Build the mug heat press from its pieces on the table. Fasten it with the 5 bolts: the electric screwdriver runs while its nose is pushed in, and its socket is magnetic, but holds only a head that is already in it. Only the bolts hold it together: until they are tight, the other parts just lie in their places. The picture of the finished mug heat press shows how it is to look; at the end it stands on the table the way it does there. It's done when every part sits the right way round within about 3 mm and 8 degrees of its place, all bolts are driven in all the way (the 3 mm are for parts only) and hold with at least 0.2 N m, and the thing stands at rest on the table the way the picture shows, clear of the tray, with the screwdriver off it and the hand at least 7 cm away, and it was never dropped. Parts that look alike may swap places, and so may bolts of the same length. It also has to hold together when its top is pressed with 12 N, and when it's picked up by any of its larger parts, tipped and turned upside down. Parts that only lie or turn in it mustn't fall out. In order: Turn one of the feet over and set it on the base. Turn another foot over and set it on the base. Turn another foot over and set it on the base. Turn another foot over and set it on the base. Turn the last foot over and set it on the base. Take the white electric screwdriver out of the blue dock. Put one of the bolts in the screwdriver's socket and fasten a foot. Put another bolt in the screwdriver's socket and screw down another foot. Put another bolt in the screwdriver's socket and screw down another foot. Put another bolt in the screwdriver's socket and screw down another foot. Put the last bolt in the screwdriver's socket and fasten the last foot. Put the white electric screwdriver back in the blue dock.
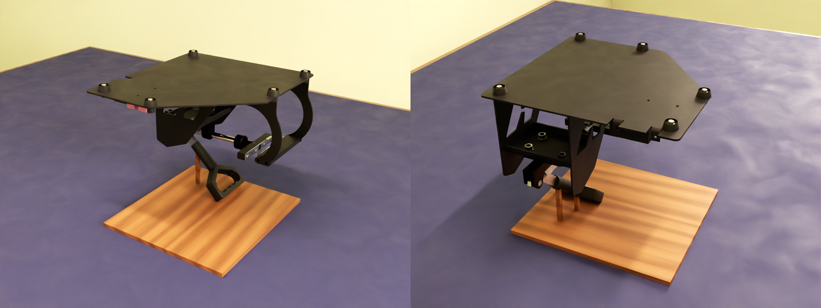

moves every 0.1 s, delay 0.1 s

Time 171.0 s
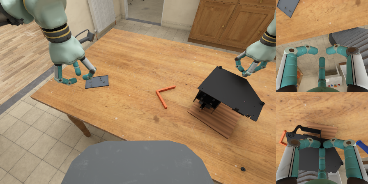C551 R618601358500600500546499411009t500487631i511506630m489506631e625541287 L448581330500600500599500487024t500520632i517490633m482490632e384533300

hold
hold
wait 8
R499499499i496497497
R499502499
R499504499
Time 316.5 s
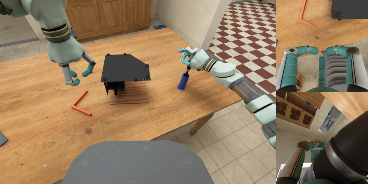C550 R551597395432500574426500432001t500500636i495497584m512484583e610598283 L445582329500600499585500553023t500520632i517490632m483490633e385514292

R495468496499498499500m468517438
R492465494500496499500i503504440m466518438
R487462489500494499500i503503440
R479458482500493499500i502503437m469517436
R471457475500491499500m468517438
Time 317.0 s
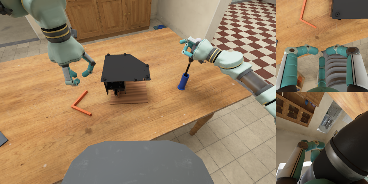C550 R548584393429500570430501429001t500500636i495497584m512484583e614589285 L445582329500600499585500553023t500520632i517490632m483490633e385514292

R462459467499489500500i501502439m466518438
R456463462499487500500i504504438
R451466460499486500500m469517436
R450467459500485499500i503504439m468517438
R450468459500485499500i502503440m466518438
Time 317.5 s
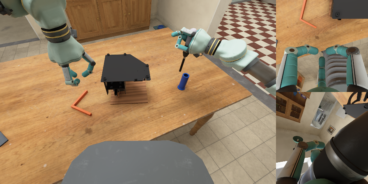C550 R532569380419500558442500419001t500500636i495497584m512484583e618578286 L445582329500600499585500553023t500520632i517490632m483490633e385514293

R451469459500484499500i502503437
R451469460500483499500i501502437m469517436
R451469460500483499500i501502439m468517438
R450470459500483499500i500502439m466518438
R451472458500483499500i504504438
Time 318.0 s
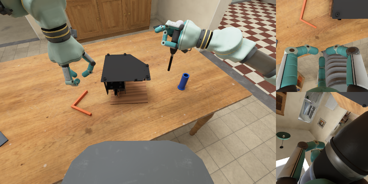C550 R511556363408500539461500408001t500500636i495497584m512484583e616570292 L445582329500600499585500553023t500520632i517490632m483490633e385514293

R451472456500484499500i502503438m469517436
R451470457500484499500i501502439m468517438
R450468459500485499500i504504438m466518438
R450467461500486499500
R450468461500487499500i503503440m469517436
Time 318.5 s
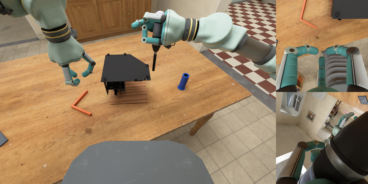C550 R491545347402501517483500402001t500500636i495497584m512484583e609562300 L445582329500600499585500553023t500520632i517490632m483490633e386514292

R452469460500488500500i502503440m468517438
R455471461500490500500i505504438m466518438
R462474464500492500500i504504438
R471480472500495499500i503503440m469517436
R481487481500497499500m468517438
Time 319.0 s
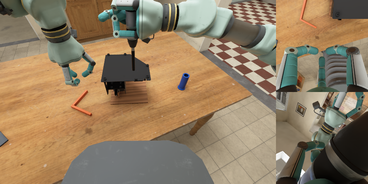C551 R478532333400500501499500400001t500500636i495497584m512484583e603548312 L451580330500600499584500554023t500520632i517490632m483490633e392511293

Ri502502438m466518438
hold
Ri501502439m469517436
Ri505504438m468517438
R500498498i504503438m469517436
Ri504503439m467517438
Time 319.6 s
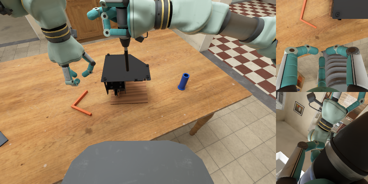C551 R474530330400501499501500400001t500500636i495497584m512484583e600543314 L451580330500600499584500554023t500520632i517490632m483490633e392511293

Ri503503440m466518438
Ri502502437m468517436
Rm468517438
Ri501501439m466518438
Rm468517436
Ri504503438m468517438
Rm466518438
Ri503502440m468517436 B501502508
Rm468517438 B502505522
Ri505504438m466518438 B503508539
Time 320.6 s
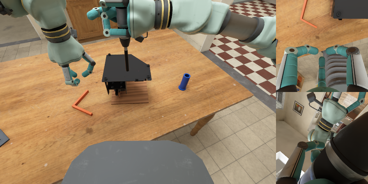C550 R468532328400501500500500400001t500500636i495497584m512485583e594545311 L444582328500600499584500554023t500520632i517490632m483490633e385514293

Ri505503439m468517436 B505511554
Ri504503440m468517438 B506513564
Rm466518438 B506514569
Ri502502438m467517437 B505514569
Rm468517439 B505514565
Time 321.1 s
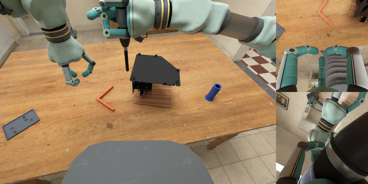C550 R467530332400501496504500400001t500500636i495497584m512485583e597544317 L444581331500600499582500557023t500520632i517490632m483490633e389512294

Ri501501439m467518438 B505512555
Ri505504438m468517438 B504508542
Ri504503438m466518438 B502505525
Ri504503439m467518438
Ri503502440m468517438
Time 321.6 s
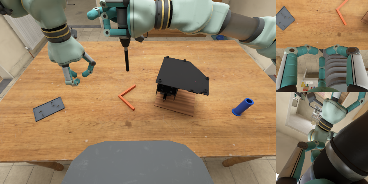C550 R470528334400501499501500400001t500500636i495497584m512485583e597542318 L447579334501600499584500554023t500520632i517490632m483490633e389510297

Ri502502437m466518438
Rm469517436
Ri501501439m468517438
Rm468517436
Ri504503438m468518438
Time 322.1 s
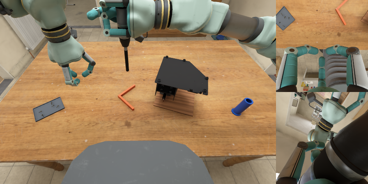C551 R474532331400501499501500400001t500500636i495497584m512485583e600546315 L451583331500600499584500554023t500520632i517490632m483490633e391514294

Rm468517438
Ri503502440m468517436
Rm468517439
Ri505503438m468517438
Rm469517436
Ri504503440m466517438
Rm468517436
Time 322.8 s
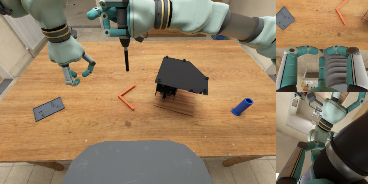C551 R474532331400501499501500400001t500500636i495498584m512485583e600546315 L451583331500600499584500554023t500520632i517490632m483490633e392514294

Ri502502438m468517438
Rm468517436
Ri501501439m468517439
Ri505503438m468517438
Ri504503438m468518438
Ri504503439m468517438
Ri503502440m466518438
Ri502502437m467517438
Rm466517438
Ri501501439m468518438
Rm467517438 L498501499
Ri504503438m466517438 L495504500500498500500
Rm466518438 L486511501500496500500
Ri503502440m468517438 L475518502500493500500
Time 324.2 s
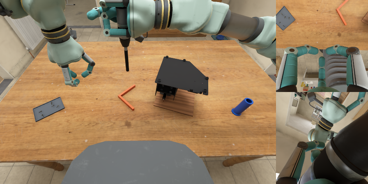C551 R474532331400501499501500400001t500500636i495498584m512485583e600546315 L450583331500600499584500555023t500520632i517490632m483490633e391514294

Rm466518438 L463526503500491500500
Ri505503438m467517438 L456532505500489500500
Rm466517438 L450536507500488500500t500499500i498501499m502501499
Ri504502440m468518438 L447538508501488500500t500497499i496502498m505503497
Rm467517438 L445540508501487501500t500495498i494503497m506504496
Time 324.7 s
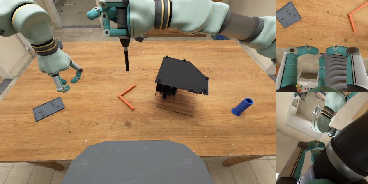C551 R474532331400501499501500400001t500500636i495498584m512485583e600546315 L434595334501600499575500566021t500519632i516491632m484490632e382522289

Ri502502438m468517438 L446542507501487501500t500495498i494503497m506504497
Rm469517436 L446542506500487501500
Ri501501439m466517438 L446541505500488501500t500497499i497502499m503502499
Ri504503438m468517436 L445539505500488500500t500498500m502501500e484530486
Rm468517438 L445540505501487501500
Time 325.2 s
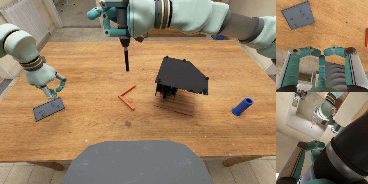C551 R474532331400501499501500400001t500500636i495498584m512485583e600546315 L412613337500600499562500578007t500513630i509494629m491495629e373534282

Ri503502440m468516436 L445541505501487501500i499501501m501500501
Rm468517439 L446541506501487501500t500502503i504498504m496498504
Ri505503438m466517438 L449539505500488500500
Rm468517436 L455537505500489500500t500502502
Ri504502440m469517436 L465532504501490501500m498499501
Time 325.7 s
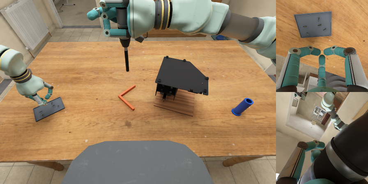C551 R474532331400501499501500400001t500500636i495498584m512485583e600546315 L390630340501600499547500588011t500514633i512493632m489494632e368545277

Ri503503440m466518438 L478525503501493501500
Ri502502438m468518438 L489516501501496501500
Rm468517439
Ri501501439m466517438 L500502499
Ri505504438m468518438
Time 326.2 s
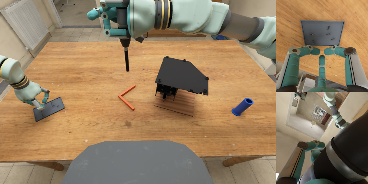C551 R474532331400501499501500400001t500500636i495498584m512485583e601546315 L382639341500600500540500592013t500514633i513493632m487493633e368551278

Ri504503438m466517438
Ri504503439m468518438
Ri503502440m466518439
Ri502502437m468517436
Rm468518438
Ri501501439m468517439
Rm468518438
Ri505503438m468517438
Ri504503438m466518438
Ri503503440m467518438
Ri503502440m466518439
Ri505503438m467517438
Ri505503439
Ri504502440m466517438
Rm467518438
Ri502502438m466517438
Ri501501439m469517436
Ri503503440m468517438
Ri502502438m466517438
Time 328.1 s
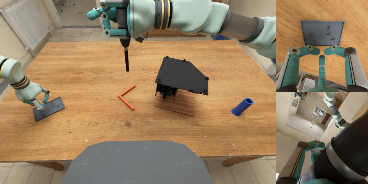C551 R474532331400501499501500400001t500500636i495498584m512485583e600546315 L382639341500600500540500592013t500514633i513493632m487493633e368551278

Rm469517436
Ri501501439m467517439
Ri505503438m468517438
Ri504503438m469517436
Ri504503439m466517438
Ri503502440m468517436
Ri502502437m467517438
Ri502501438m468516436
Ri501501439m468517439
Rm466517438
Ri505503438m468517436
Ri504503438m469517436
Ri503502440m466518439
Rm468518438
Ri505504438m468517439
Ri505503439m466517438
Ri504503440m468518438
Ri504502440m466517438
Ri502502438m468518439
Ri501501439m466518439
Rm468517436
Ri505503438m468518438
Ri504503438m466518439
Ri503502440m468517436
Rm469517436
Ri505503438m466518439
Ri505503439m468518438
Ri504502440m468517439
Rm466517438
Ri502502438m468518438
Ri501501439m468517438
Rm468517436
Ri505503438m468518438
Ri504503438m466517438
Ri503502440m466518439
Rm468517439
Ri505503438
Ri505503439m468518438
Ri504503440m466518439
Ri504502440m468517436
Ri502502438m468517439
Ri501501439m466517438
Rm469517437
Ri505503438m467517439
Ri504503438m466517438
Ri503502440m469517436
Rm468517439
Ri505504438m466517438 L501498500
Ri505503439m468518438 L502499502500504500500
Ri504502440m468517438 L504500505500510500500
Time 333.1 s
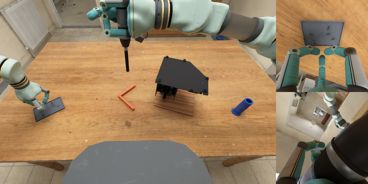C551 R474532331400501499501500400001t500500636i495498584m512485583e600546315 L382639341500600500540500592013t500514633i513493632m487493633e368551278

Rm468517436 L506502507500521500500
Ri503502438m468518438 L507503508500532500500
Ri502501438m466517438 L509505508500542500500
Ri502501440m466518439 L510507508500548500500
Ri505503438m468517439 L510508508500552500500
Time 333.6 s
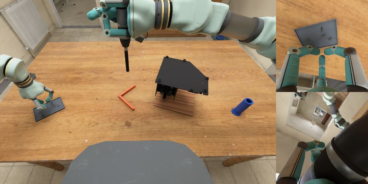C551 R474532331400501499501500400001t500500636i495498584m512485583e600546315 L384641344500600500567500575013t500514633i513493632m487493633e370551281

L510510509501551500500
Ri504502439m468518438 L509514508501545500500
Ri503502440m466518439 L508518506500535500500
Ri502502437m468517436 L506519503500522500500
Ri502502438m468517439 L505517500
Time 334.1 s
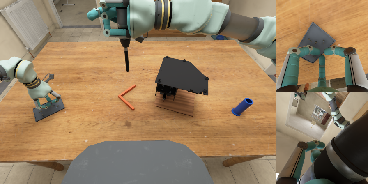C551 R474532331400501499501500400001t500500636i495498584m512485582e600546315 L387646348500600500598500518013t500514633i513493632m487493633e374554286

Ri501501439m466517438 L503510499
Rm469517437
Ri505503438m467517439 L501500499
Ri504503438m466517438
Ri504502440m467518438
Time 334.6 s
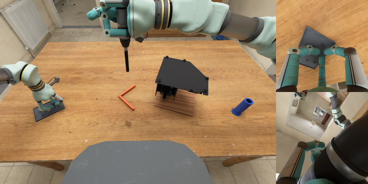C551 R474532331400501499501500400001t500500636i495498584m512485582e600546315 L388651348500600500600500509013t500514633i513493632m487493633e375556288

Ri503502440m466518439
Ri505504439m467517438
Ri505503439m467517439
Ri504503440m466517438
Ri504502440m466518439
Ri502502438m468517439
Ri502501438
Ri502501440m468518438
Ri506503438m466518439
Ri505502438m468517436
Ri504502439m468517439
Ri504502440m466517438
Ri503501437m469517437
Ri502501438m467517439
Ri501501439m466517438
Rm467517438
Ri505503438m468517439
Ri504502438m468517436
Ri504502440m468518439
Ri503502440m468517439
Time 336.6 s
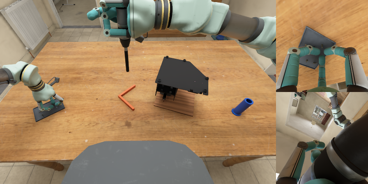C551 R474532331400501499501500400001t500500636i495498584m512485582e600546315 L388651348500600500600500509013t500514633i513493632m487493633e375556288

Ri505503439m468517436
Rm468518438
Ri504503440m466517438
Ri504502440m466518439
Ri503502438m468517439
Ri502502438 L501501499500501500500
Ri502501440m468518438 L501503500
Ri506503438m466518439 L501505500
Ri505502439m468517436 L501505500500501500500e505502507
Rm468517439 L501505500
Ri504502440m466517438 L501505500500502500500
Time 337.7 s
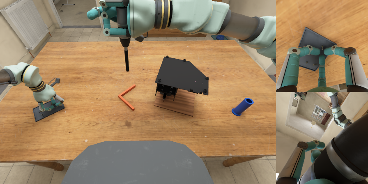C551 R474532331400501499501500400001t500500636i495498584m512485582e600545315 L388653349501600500600499508013t500514633i513493632m487493633e376557289

Ri503501437m469517437 L501504500
Ri502501438m467517439 L500504499
Ri502501439m466517438 L501505498
Ri501501439m469517437 L501504499
Ri505502438m467517439 L501503499
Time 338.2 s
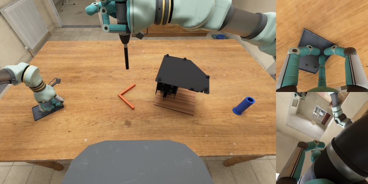C551 R470526332400501499501500400001t500500636i494498584m512485582e596541316 L384650350501600500600499506013t500514633i513493632m487493633e373553291

Rm466517438 L500502500
Ri504502440m467517438
Ri503502440m468517439 L501500499
Ri505503439m468516436
Rm469517436 L502500498
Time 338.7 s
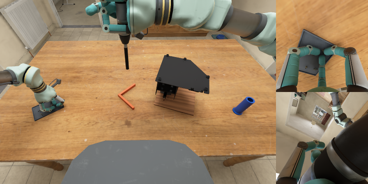C551 R470527332400501499501500400001t500500636i495498584m512485582e596541316 L384652350501600500600499506013t500514633i513493632m487493633e373554292

Ri504503440m466518439
Rm468518438 L501501499
Ri503502438m468517439 L501501499
Ri502502438m467518438 L501498499
Ri502501440m468517439
Ri506503438m466518439
Ri505502439m469517436
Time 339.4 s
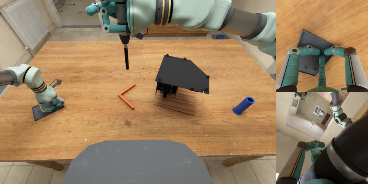C551 R470527332400501499501500400001t500500636i495498584m512485582e596541316 L384652350501600500600499506013t500514633i513493632m487493632e373554292

Ri504503440m468517439
Ri503502440m466517438
Ri502502437m468518439
Ri502502438m468517439
Ri502501439m468517436
Ri501501440m468517439
Ri505503438
Rm468518439 Lt500499500i499500500m501500500
Ri504502440m467517439 L501500499
Rm468517439 Lt500499499i499501499m501501499
Ri505503439m468518439 L501501499t500497498i496502497m504502497
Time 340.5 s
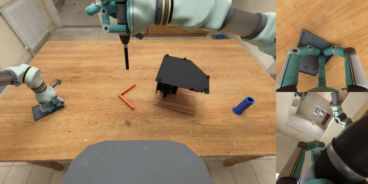C551 R470527332400501499501500400001t500500636i494498584m512485582e596541316 L384652350501600500600499506011t500514632i512493632m488493632e373554292

Rm466518439 Lt500495497i494504496m506504496
Ri504502440m468517436 Li494503496m506504496
Rm468517439 Lt500497499
Ri503501438m466517438 Lt500498500i497502499m503501499
Rm469517437 Lm503501499
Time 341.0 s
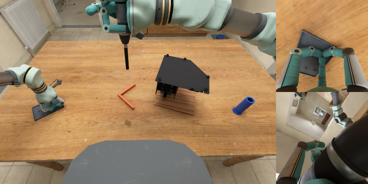C551 R470527332400501499501500400001t500500636i494498584m512485582e596541316 L384653350501600500600499506001t500509630i507495629m493497629e373554292

Ri502501440m467517439 Lt500500501i499501500m500500501
Ri505504438m466517438 L501499499t500499501m501500501
Ri504503439m467517438
Ri504502440m467517439 Li498501499
Rm468517436 Lt500499500
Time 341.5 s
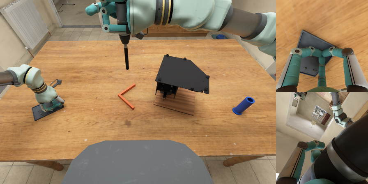C551 R470527332400501499501500400001t500500636i495498584m512485582e596541316 L384653350501600500600499506000t500508631i507496630m494496630e373554292

Ri502502437m468518439 Lm502501500
Ri502501438m468517439
Ri502501439m468517436
Ri501501440m468518438
Ri505502438m466517438 L501499499
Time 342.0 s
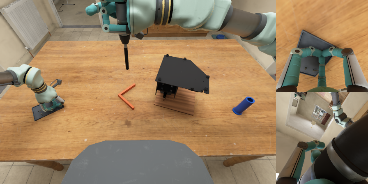C551 R470527332400501499501500400001t500500636i494498584m512485582e596541316 L384653351501600500600499506000t500508631i507496631m494496630e373554292

Ri503501438m466518439
Ri502501440m468517439 L501498499
Ri505504438
Ri505502439m468518439 Li497502499
Ri504503440m466518439 L501497498m502501499
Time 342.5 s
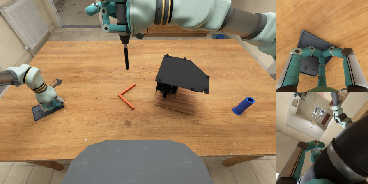C551 R470527332400501499501500400001t500500636i494498584m512485582e596541316 L384653350501600500600499506000t500508631i507496631m494496630e373554292

Ri503502440m468517436 L501496498t500498500e499505499
Ri503502438m468517439 L501495498
Ri502501438m466517438 L500496499t500498499
Ri502501439m469517437 Lt500498499i497502498
Ri501501440m467517439
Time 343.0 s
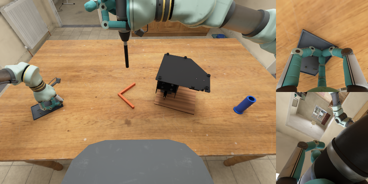C551 R470525332400501499501500400001t500500636i494498584m512485582e596539316 L384650350501600500600499506000t500508632i507496632m494496631e372553291

Ri505503438m466517438 L501498499
Ri503501438m469517436
Ri502501440m468517439
Ri505503438m466517438
Ri503501438m468518439
Ri502501440m468517439
Ri506503438m468517436
Ri504503439m468518439
Ri505502440m466517438
Ri503502440m466518439
Ri503502438m467517439
Ri502501438m468517439
Ri502501439m468518439 L501497498
Rm466518439 L501495498
Ri505502438m468517436 L501491499
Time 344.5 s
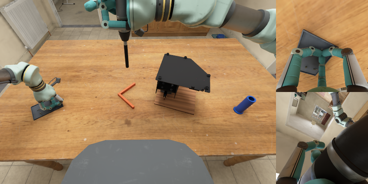C551 R470525332400501499501500400001t500500636i494498584m512485582e596539316 L384650350501600500600499506000t500508632i507496632m494496631e372553291

Ri503502438m468517439 L503486499501500500500
Ri502501440m466517438 L508479498501502498500
Ri505502438m469517437 L515473497502503495500
Ri503502438m467517439 L524468496503506492500
Ri502501440m466517438 L532465495504507488500
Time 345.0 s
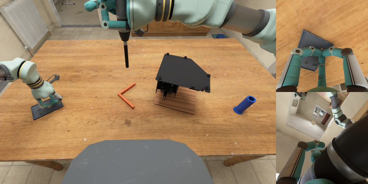C551 R470525332400501499501500400001t500500636i494498584m512485582e596539316 L387643350504600501600496504000t500508632i507496632m494496631e371550289

Ri505502438m469517437 L542463493505510484500
Ri503502438m468517439 L548462491506512479500
Ri502501440m466517438 L552461489507515475500
Ri505502438m468518439 L554459488509516472500
Ri503502438m468517439 L557459488511518470500
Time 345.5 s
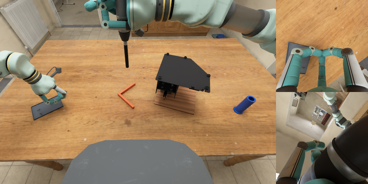C551 R470525332400501499501500400001t500500636i494498584m512485582e596539316 L405628347530595506595471487000t500508632i507496632m494496631e366547282

Ri502501440m468517436 L560459488512518469500
Ri505502438m468517439 L560460488512519469500
Ri503502438 L560459490513519470500e499510499
Ri502501440m467518439 L561459490513519471500
R502498498i505502438m466517439 L562459491515518472500
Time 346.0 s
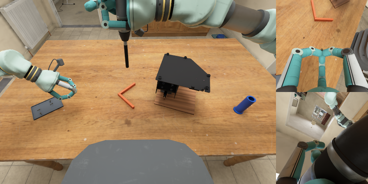C551 R470525332400501499501500400001t500500636i494498584m512485582e596540316 L430612343568573507568441457000t500508632i507496632m494496631e363550276

R504499497i503502438m467517438 L562459490516516473500
R505500497i502501440m467517439 L561459489517514474500
R506501497i505502438m468517439 L559459488517513475500
R506502498i503502438m469517437 L559461489518511476500
R507503498i502501440m466517438 L559463489518509477500e512520517
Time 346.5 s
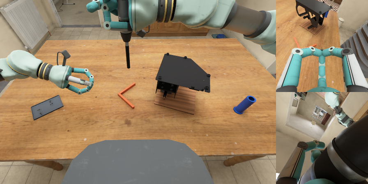C551 R471525332400501499501500400001t500500636i494498584m512485582e597540315 L455594339591542503533435431000t500508632i507496632m494496631e364556278

R507503498i505502438m467517438 L560466490517507479500
R508503498i503502438m468517439 L559468489515505481500
R508502498i502501440m468517436 L558472490513503484500
R508502498i505502438m469517437 L556478491510501488500
R507502498i503502438m466518439 L551486494507501491500
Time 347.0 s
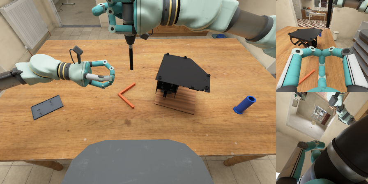C551 R474527332400501499501500400001t500500636i494498584m512485582e599542314 L479581336599516501510446416000t500508632i507496632m494496631e369564285

R507503498501499499500i502501440m468518439 L544493496e523510525
R508504499i505502438m468517439 L536497498502500497500
R508503499i503502438m467518438 L526499499
R507502498i502501440m468517439 L518499500
R504501498i505502438m466518439
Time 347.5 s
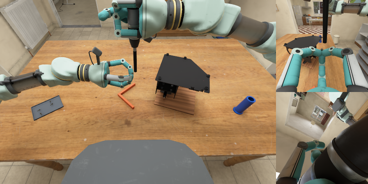C551 R477530332400501499501500400001t500500636i494498584m512485582e601546313 L495579335600510501506450414000t500508632i507496632m494496631e377569294

Ri503502438m467517439 L505499499
Ri502501440m466517438
Ri505502438m468518438
Ri503502438m466517438 L500499499
Ri502501440m469517437
R501498498i505502438m467517439
Ri503502438m468516437
Ri502501440m468517439
Ri505502438m466517438
